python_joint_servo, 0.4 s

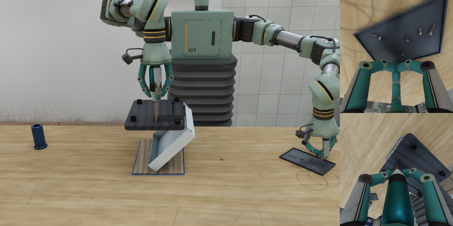R joints 106 21 -102 61 -108 111 -5, 616 -159 259, 0 2 -100, -99 -15 0, 22, tips 0 -19 146, 20 11 146, -13 9 146. L joints 79 44 -95 73 -131 100 -128, 553 381 20, -6 16 -99, -62 -78 -8, 0, tips 0 8 131, 7 -5 131, -7 -4 130. Torso joints 322. Base. Camera 1416 -90 515, -93 -4 -37, -4 100 -1
right.servo_j([1.856, 0.364, -1.787, 1.071, -1.892, 1.934, -0.094])
right.gripper.move(0.022)
right.move_thumb(0.000, -0.019, 0.146)
right.move_index(0.020, 0.011, 0.146)
right.move_middle(-0.013, 0.009, 0.146)
left.servo_j([1.374, 0.768, -1.664, 1.270, -2.288, 1.744, -2.228])
left.gripper.move(0.000)
left.move_thumb(0.000, 0.008, 0.131)
left.move_index(0.007, -0.005, 0.131)
left.move_middle(-0.007, -0.004, 0.130)
torso.move(0.322)
base.move(0.000, 0.000, 0.000)

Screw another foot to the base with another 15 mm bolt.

right.servo_j([1.835, 0.365, -1.788, 1.072, -1.893, 1.921, -0.089])
right.gripper.move(0.008)
right.move_thumb(0.000, 0.007, 0.131)
right.move_index(-0.013, -0.008, 0.123)
right.move_middle(0.016, -0.010, 0.122)
left.servo_j([1.374, 0.765, -1.664, 1.264, -2.287, 1.745, -2.231])
left.move_thumb(0.000, 0.007, 0.131)
left.move_index(0.004, -0.002, 0.129)
left.move_middle(-0.005, -0.003, 0.129)
